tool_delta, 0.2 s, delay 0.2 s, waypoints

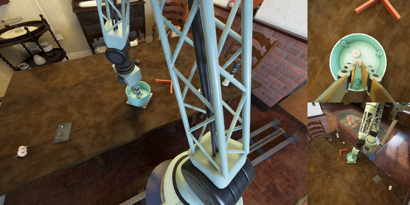R -112 586 538, 8 97 23, 69 11 -71, 16. Base. Camera 669, 0 79 61, 100 0 0

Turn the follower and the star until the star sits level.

R505501501499498439500 B500500500
